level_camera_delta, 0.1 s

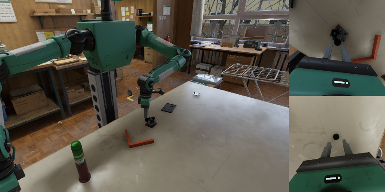R -438 538 328, 0 100 0, -73 0 69, 39. L 1 530 815, 0 100 0, -12 0 -99, 31. Base. Camera 602, -1 45 89, 100 2 0

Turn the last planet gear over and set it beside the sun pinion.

R499503500500501500496 B500500500
